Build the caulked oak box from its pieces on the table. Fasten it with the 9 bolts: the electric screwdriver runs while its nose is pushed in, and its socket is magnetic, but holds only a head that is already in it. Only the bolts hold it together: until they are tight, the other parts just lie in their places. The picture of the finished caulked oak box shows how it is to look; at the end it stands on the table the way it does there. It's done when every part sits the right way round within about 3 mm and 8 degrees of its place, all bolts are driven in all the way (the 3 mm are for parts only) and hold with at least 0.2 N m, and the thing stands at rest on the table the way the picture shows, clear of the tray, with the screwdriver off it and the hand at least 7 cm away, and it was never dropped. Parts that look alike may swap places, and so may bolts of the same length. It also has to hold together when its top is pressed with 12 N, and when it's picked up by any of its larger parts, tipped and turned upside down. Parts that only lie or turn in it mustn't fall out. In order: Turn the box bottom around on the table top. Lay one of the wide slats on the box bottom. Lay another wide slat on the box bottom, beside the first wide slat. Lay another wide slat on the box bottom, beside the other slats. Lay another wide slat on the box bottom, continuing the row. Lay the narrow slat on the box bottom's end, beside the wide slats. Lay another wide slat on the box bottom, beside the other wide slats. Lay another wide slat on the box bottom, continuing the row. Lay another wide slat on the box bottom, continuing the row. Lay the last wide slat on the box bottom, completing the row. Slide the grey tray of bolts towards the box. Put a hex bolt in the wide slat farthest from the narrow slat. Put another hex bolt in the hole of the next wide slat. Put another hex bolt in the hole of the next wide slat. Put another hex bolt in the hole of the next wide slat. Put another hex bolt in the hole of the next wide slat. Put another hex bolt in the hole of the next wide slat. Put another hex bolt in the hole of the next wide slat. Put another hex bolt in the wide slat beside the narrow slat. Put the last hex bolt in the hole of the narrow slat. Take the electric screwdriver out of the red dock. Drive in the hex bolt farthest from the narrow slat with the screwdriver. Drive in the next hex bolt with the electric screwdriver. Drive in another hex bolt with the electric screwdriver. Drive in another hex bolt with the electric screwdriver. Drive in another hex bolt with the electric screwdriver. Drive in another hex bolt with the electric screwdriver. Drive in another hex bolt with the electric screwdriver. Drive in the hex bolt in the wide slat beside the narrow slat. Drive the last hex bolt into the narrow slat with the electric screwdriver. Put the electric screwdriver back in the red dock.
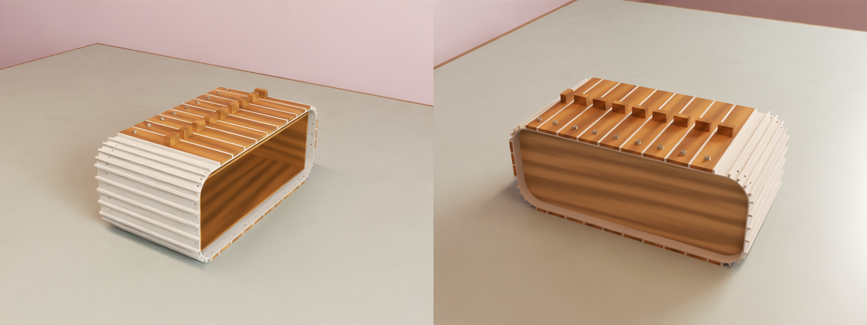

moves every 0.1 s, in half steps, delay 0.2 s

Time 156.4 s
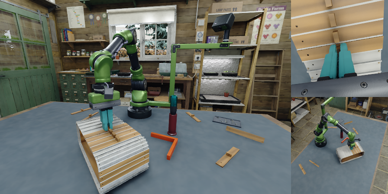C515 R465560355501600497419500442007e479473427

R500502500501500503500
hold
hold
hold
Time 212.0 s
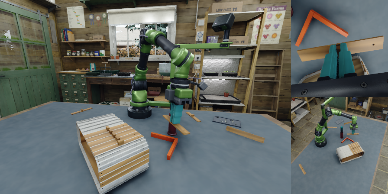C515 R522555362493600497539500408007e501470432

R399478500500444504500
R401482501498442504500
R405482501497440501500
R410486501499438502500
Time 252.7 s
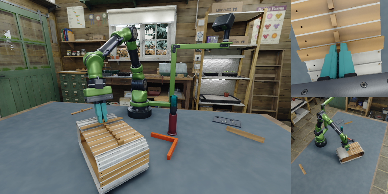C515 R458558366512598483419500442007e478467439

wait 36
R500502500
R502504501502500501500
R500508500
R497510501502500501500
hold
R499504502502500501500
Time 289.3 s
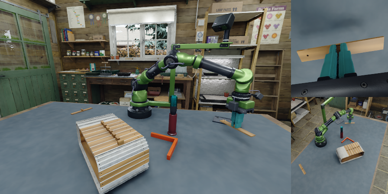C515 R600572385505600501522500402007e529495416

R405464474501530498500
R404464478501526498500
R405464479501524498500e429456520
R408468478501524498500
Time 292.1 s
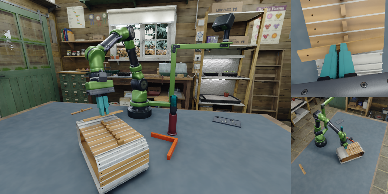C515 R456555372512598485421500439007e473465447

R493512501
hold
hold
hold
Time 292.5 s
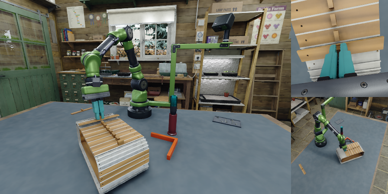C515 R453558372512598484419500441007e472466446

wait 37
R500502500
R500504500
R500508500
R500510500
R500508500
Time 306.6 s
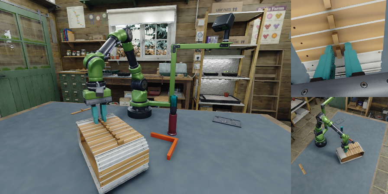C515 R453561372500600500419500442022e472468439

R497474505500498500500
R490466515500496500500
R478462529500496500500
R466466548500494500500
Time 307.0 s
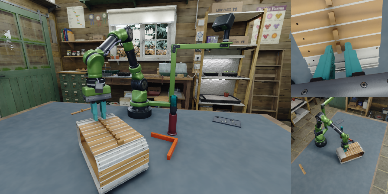C515 R452556373500600500419500441022e473467441

R457478566500492500500
R451490578500492500508
R446500583500492500500
R445506586500494500500
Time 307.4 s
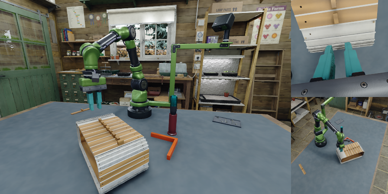C515 R443551387500600500423500437022e477463451

R446512587502494501500
R445516586503494499500
R444518584500494500500
R445520582500494500500
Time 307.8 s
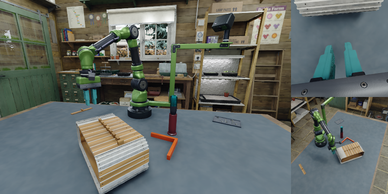C515 R431553406500600500426500433022e479462458

R446522583
R446526583502496501500
R443528581502494501500
R442528578500494500500
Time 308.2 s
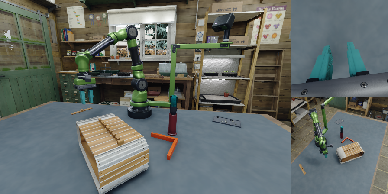C515 R418558425500600500429500430030e476462460

R445526577500496500500e469508491
R448526579502496501500
R449528582502494501500e462512487
R446530587500494500500e456516484
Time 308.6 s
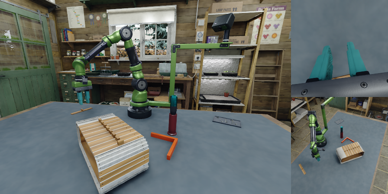C515 R406564442501600500432500427030e469464459

R449530582499494502500e453520483
R452530581501494503500e448524483
R453532579502494501500e443530480
R454534577500492500500e438538482
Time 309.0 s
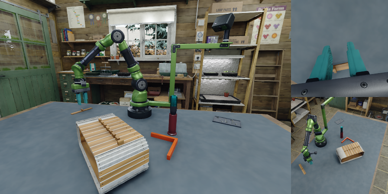C515 R395571461500600500435500424030e458469455

R455536576500492500500e436544485
R457536570502492501500e439544491
R468532553501492503500e451538495
R479526536499494502500
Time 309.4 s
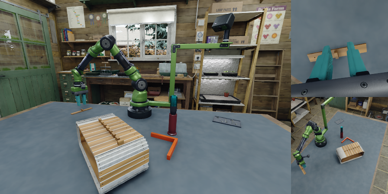C515 R385579478501600500439500421030e443478452

R487520520500496500500e477520497
R495512511502498501500
hold
hold
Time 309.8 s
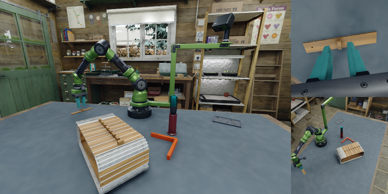C515 R381584484500600500442500419030e438483452

hold
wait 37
R500504500e496506494
R498508499
R498512499500502500500e490512488
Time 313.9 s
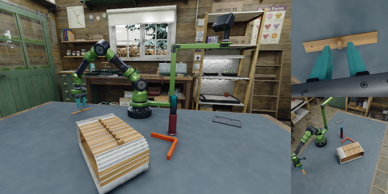C515 R381584484500600500442500419030e438483451

R500518500
R503524499500502500500e488516487
R503524499
R502520501500502500500e490516488
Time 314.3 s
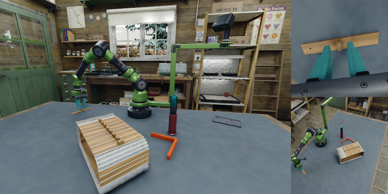C515 R381587483500600500441500419030e435486449

R500512500
R501506498e496508491
hold
hold
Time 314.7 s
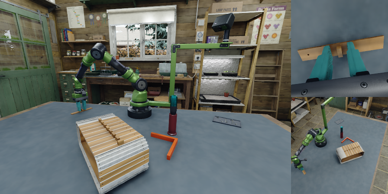C515 R382591483500600500440500420030e434489446

R500500500500500500470
hold
hold
hold
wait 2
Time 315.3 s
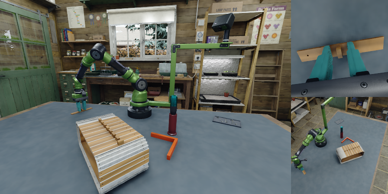C515 R382591483500600500440500420025e434489446

hold
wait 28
R500498500
R498494499
R501486498
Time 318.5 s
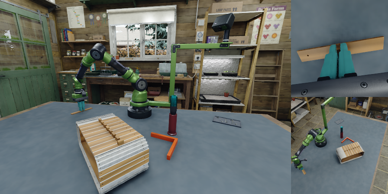C515 R382591483500600500440500420007e434489446

R505476494
R513466484498504499500
R522460471497506496500
R530458455497508496500
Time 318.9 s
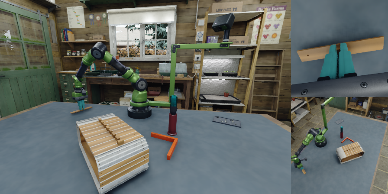C515 R383587482500600500440500420007e437486445

R543456434497508496500
R552458421496508495500
R555462418496508494500
R554466420498508495500
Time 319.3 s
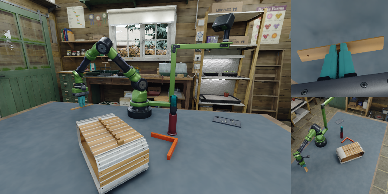C515 R390577470502600498435499424007e450477440

R552470421497508496500
R550472420497506496500
R552472416497506496500e564480494
R553474415497506496500
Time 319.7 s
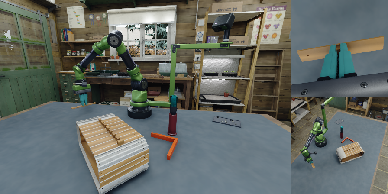C515 R402570452504600495431500428007e466470438

R551474414497504496500
R550474411497504496500
R551472414497506496500
R554472416496506498500
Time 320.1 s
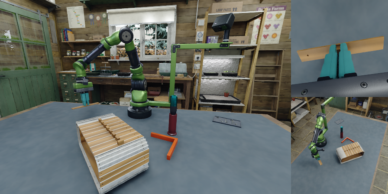C515 R414564433506600494428500431007e479467439

R555474414496504498500
R555478411497504496500
R555482409496506495500
R557486410496506495500
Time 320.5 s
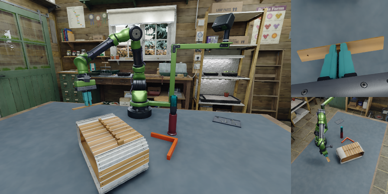C515 R426558414508599492425500433007e487465442

R556488412496506498500
R555492414496506498500e530512473
R552498416496506495500
R545504424494506495500
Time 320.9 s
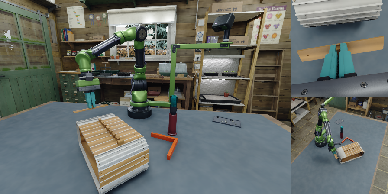C515 R439555394509599489422500437007e493466438

R536508442493506496500
R527510460495504497500
R516510477
R509510491498502499500
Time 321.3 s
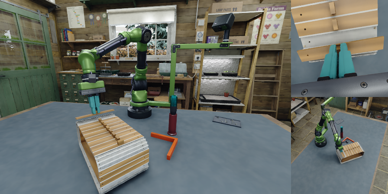C515 R448556379512598485419500441007e497469432

hold
hold
hold
hold
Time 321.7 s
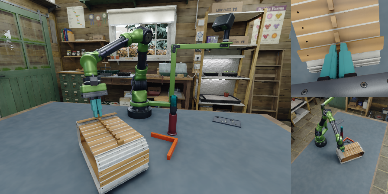C515 R450557377512598484419500442007e497469432

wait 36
R500502500
R500506500502500501500
R500508500
R500510500501500503500
R499510502
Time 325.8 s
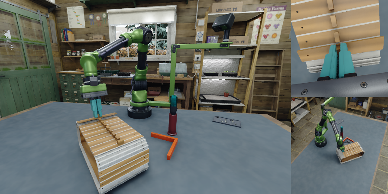C515 R450558377512598484419500442007e498470431

R498506504
R498502504502500501500
R499502502505500503500
R500504500508500506500
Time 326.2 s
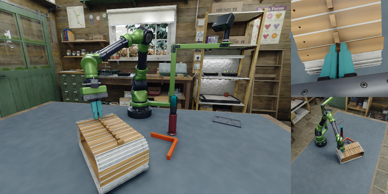C515 R449560377511598485419500442007e498470431

R500504500513500509500
R500504500515500510500
R501506498513500509500
R499506497510500507500
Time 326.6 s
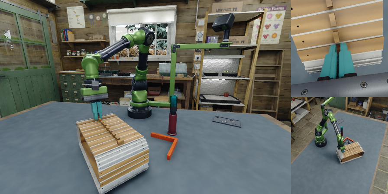C515 R449560377505600493419500442007e501472427

R501506498506500505500
R501506498503500504500
hold
hold
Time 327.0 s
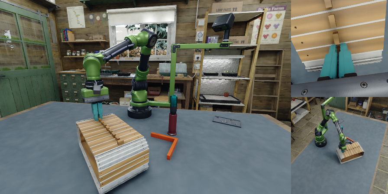C515 R449561377500600500419500442007e504474425

hold
hold
hold
R501506498500500500515
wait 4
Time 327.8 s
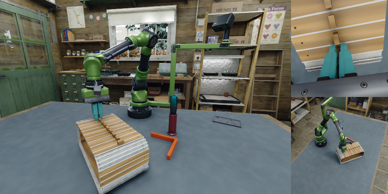C515 R450561377500600500419500442021e504474425

R498504499
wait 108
R500500500
R497492501
R500478500500498500500
R505464498500496500500
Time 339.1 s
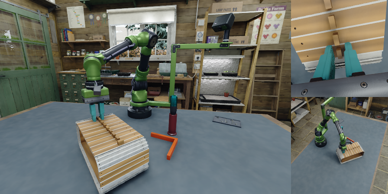C515 R449561377500600500419500442022e503474425

R518452496500490500500
R534442490498482499500
R552440486498476499500
R568444481500470500500
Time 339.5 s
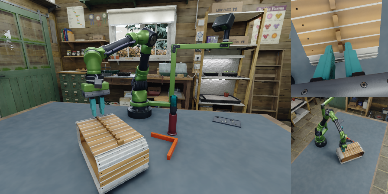C515 R452552376500600500422500437022e504470432

R583452486501470498500
R592456496501470498522
R597464500499472497500e478476556
R597474500499474497500e464480549
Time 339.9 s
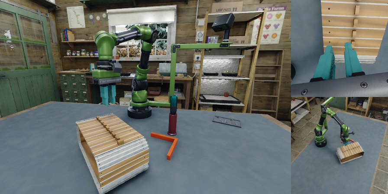C515 R468540373501600499438500422022e505466442

R597480504501476498500e467486537
R596482513501476498500
R597486521499476497500e477492531
R601492527499478497500
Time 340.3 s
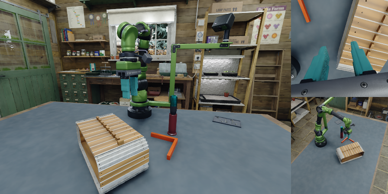C515 R490534374502600499455500411044e498463452

R596496527500480500500
R597500525500478500500
R596502527499478497500
R594502532499478497500e500500504
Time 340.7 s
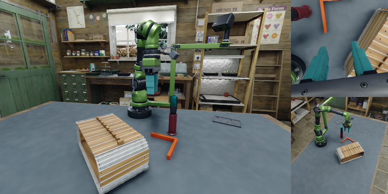C515 R512532380502600499471500404044e497462456

R592504536501478498500
R589506537501480498500
R594512541501478498500
R594514541501478498500e514504491
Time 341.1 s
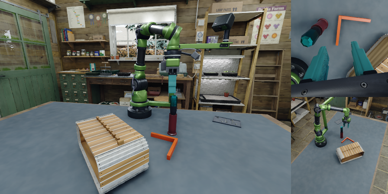C515 R533533387503600499488500401044e498462456

R592514545501480498500
R586514546499480497500
R587516549499478497500e521506486
R586520546501478498500
